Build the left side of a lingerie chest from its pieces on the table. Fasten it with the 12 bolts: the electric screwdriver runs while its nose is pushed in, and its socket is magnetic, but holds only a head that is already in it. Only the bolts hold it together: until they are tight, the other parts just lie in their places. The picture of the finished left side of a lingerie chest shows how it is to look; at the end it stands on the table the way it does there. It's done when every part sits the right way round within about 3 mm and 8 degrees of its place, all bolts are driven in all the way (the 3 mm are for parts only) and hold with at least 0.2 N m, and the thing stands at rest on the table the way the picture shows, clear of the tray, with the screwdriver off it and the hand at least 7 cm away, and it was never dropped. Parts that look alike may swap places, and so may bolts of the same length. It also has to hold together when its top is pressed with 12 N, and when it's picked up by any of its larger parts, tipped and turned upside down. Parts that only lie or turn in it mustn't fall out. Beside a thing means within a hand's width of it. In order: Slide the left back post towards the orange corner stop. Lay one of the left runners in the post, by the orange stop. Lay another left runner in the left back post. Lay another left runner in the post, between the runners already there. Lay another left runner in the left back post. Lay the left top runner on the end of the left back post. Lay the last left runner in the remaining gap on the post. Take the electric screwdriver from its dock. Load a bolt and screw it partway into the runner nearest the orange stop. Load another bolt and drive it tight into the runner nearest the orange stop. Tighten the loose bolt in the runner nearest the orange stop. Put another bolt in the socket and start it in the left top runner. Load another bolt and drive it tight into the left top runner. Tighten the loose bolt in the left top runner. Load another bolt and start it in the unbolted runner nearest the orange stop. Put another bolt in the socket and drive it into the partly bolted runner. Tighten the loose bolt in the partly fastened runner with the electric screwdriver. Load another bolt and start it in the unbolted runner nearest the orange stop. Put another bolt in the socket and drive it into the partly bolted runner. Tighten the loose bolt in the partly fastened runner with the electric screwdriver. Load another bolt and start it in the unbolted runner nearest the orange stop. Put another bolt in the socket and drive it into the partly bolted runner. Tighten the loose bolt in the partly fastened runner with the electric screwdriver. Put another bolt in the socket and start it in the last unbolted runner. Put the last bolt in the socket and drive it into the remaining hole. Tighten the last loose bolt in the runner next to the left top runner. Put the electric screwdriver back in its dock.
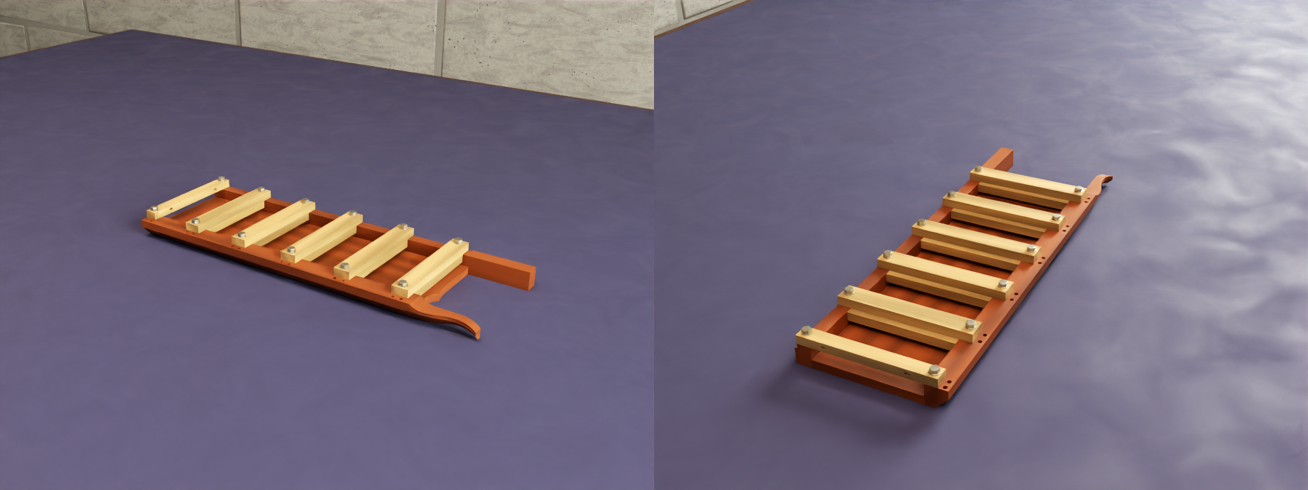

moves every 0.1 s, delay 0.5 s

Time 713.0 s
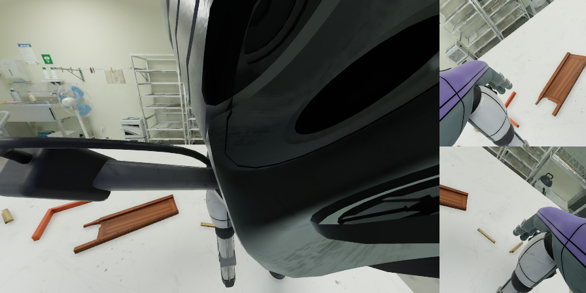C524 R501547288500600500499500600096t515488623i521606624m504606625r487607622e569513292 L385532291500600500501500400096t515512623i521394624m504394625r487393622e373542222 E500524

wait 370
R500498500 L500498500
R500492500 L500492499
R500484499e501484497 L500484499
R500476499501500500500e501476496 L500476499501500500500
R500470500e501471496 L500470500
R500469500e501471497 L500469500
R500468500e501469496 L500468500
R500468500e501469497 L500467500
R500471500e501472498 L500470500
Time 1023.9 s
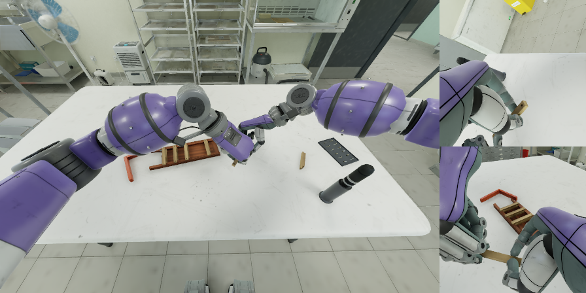C551 R519596327474584452417505555000t518535606i519555608m506545563r490542557e600538285 L513593317515594530415496553000t515463624i516442625m507455564r490458557e422563291 E500550

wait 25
Ri501496498
hold
hold
hold
hold
hold
hold
hold
hold
hold
hold
hold
hold
hold
hold
hold
hold
hold
hold
hold
hold
hold
Rt500503499i500497499
Rt500501500i500499500
Rt500499500i500501500
Rt500498500i500502500
Rt500497500i500503499
Rt500496500i499505500m500500501r500500501
Rt500492501i499510500m500499505r500499505
Rt499489501i498514500m500498507
Rm500499508r500499506
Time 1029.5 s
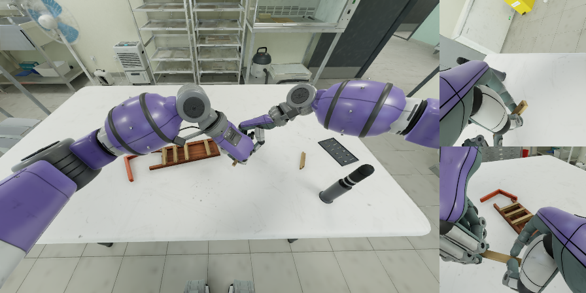C551 R519596327474584452417505555001t518534606i519555608m506545563r490542557e600538285 L513593317515594530415496553000t515463624i516442625m507455564r490458557e422563291 E500550

Rt499496499m500500506r500499505
hold
Rm500500502
R501499500r500500501
R503494503
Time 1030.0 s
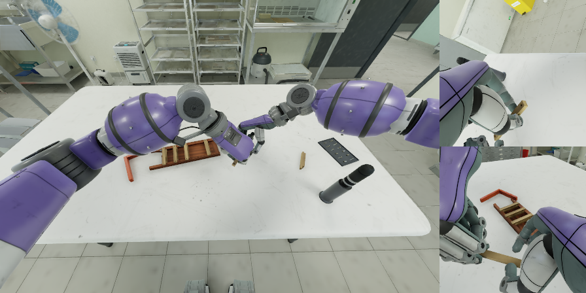C551 R519596327474584452417505555017t517524607i517568608m506543569r490541561e600538285 L513593317515594530415496553000t515463624i516442625m507455564r490458557e422563291 E500550

R505488506e500492501 L500497499
R506483509 L498488497501498499500
R506480511t500504500i500496500 L494483499501495498500
R506481510500503499500t501505500 L489489510501489497500
R506484509501506497500 L486501522501485497500
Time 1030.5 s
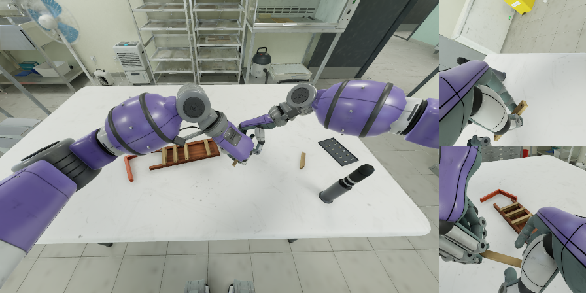C551 R519595328474584452417505555021t516522606i517572608m506543574r490540566e601537285 L513593317515594530415496553000t515463624i516442625m507455564r490458557e422563291 E500550

R507489508501511495500t500499500i500499500 L486514532501483497500t501492498
R509492507501516494500t500501499i501497499m500500498r500500498 L487522537501483497500e492507492
R512496505501518493500t500502499i501496499m500500497r500500497 L488528540502484498500
R515499504501518493500m500500497e511482488 L487531542502484498500
R515502503501518494500t500500501i499501501m500500499r501500500 L489531540502484499500
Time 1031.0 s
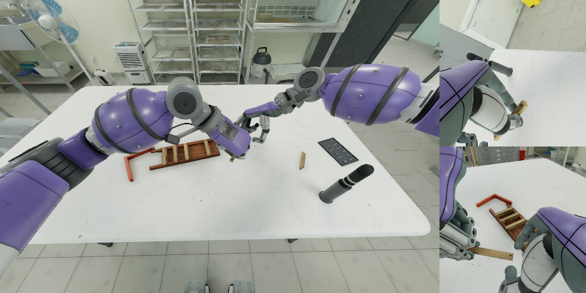C551 R522587333473585454419506559015t517526606i517568608m506543574r490540566e601533285 L510588320513593533409498541000t515463624i516442625m507455564r490458557e418562289 E500550

R516504503501519494500m500500503r500500503 L490532539502484499500
R517507501501519494500 L491536537501483500500
R518508501501519494500i500501500 L491539534501483500500
R519509501501519494500 L491537529502484500500
R519508501501519495500 L492534523502485500500
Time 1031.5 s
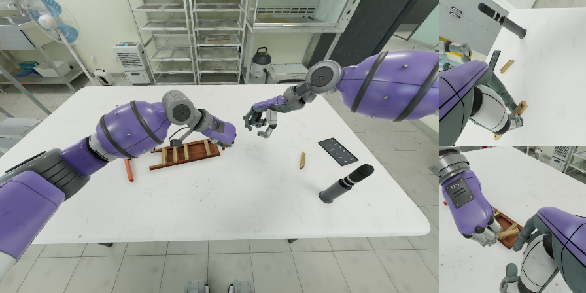C551 R529585336470589464442513580012t517527605i518565607m506543571r490540563e606524279 L503602341506592538401501513000t515463625i516443625m507455564r490458557e417567286 E500550

R519508500501519495500 L496530514502487501500
R519509500501519495500e505496492 L499528506501490501500t501491497
R520510498501520495500 L501523502
R520510498501520495500 L501516501501498500500
R519512498500520496500 L501510500
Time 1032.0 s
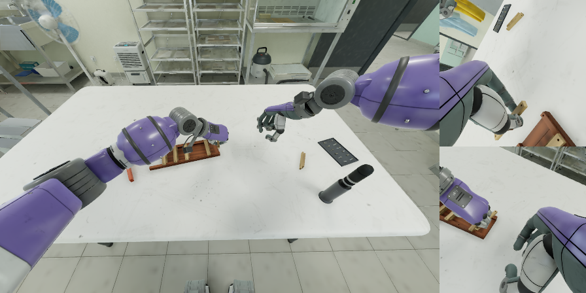C551 R538589337469592476474516595014t517527606i517567608m506543574r490541566e611521273 L497621357495592540401502485000t515463625i516443625m507455564r490458557e423574285 E500550

R518511500500519496500
R518512500500519496500 L500500500
R519512500500519496500
R519512499500520496500e500502501
R519511500500520496500
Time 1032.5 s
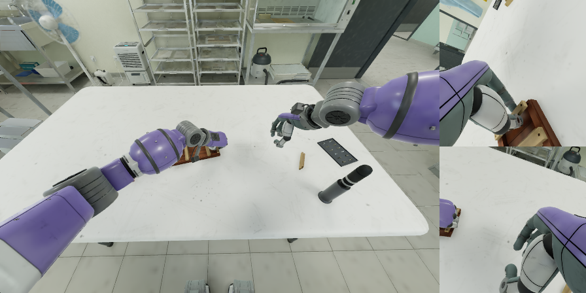C551 R547595337470595487505515599014t517526606i517567608m506543574r490541566e613522270 L497631359491591540403501475000t515463624i516443625m507455564r490458557e427578283 E500550

R518511501500520496500
R518512501500520497500
R517513500500519497500
R516513499499519497500
R517513499499520497500e493502510
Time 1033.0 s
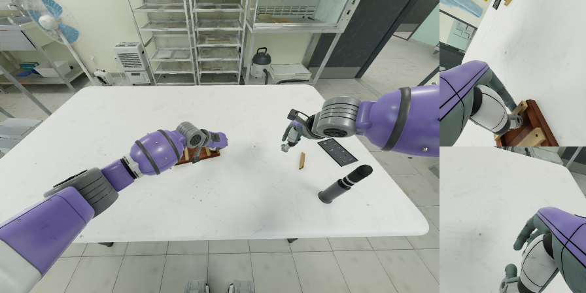C551 R558601337474597498543513589014t517526606i517567608m506543574r490541566e614524270 L497632359491591540403501476000t515463624i516443625m507455564r490458557e427578283 E500550

R517512500499520497500
R516511500499519497500
R516512500498520497500
R515512499498520497500
R515512500498519497500
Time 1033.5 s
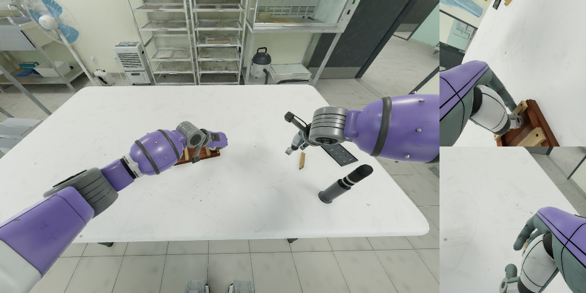C551 R567607338479598505572511569014t517526606i517567608m506543574r490541566e612527273 L497631359491591540403501476000t515463624i516443625m507455564r490458557e427578283 E500550

R515513500498519497500
R515513501498520497500e489505513
R514512500498519497500
R513511500497519497500
R512512500497519497500
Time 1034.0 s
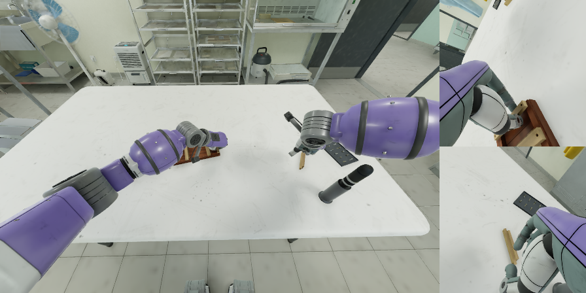C551 R576613337487599508591509540014t517526606i517567608m506543574r490541566e608529277 L497631359491591540403501475000t515463624i516443625m507455564r490458557e427578283 E500550

R511514501497519497500
R511514501497519497500
R510514501496519497500
R508514501496518497500e482511513
R505514502496518497500
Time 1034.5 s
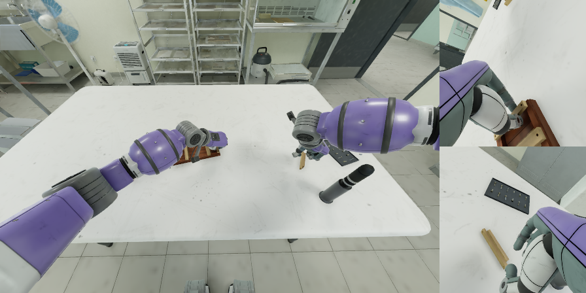C551 R583618337494599508599506509014t517526606i517567608m506543574r490541566e604532282 L497630359491591540403501475000t515463624i516443625m507455564r490458557e427578283 E500550

R503513501497516498500
R503513500497513498500
R502512500498508498500
R500511500499505499500
R499507500
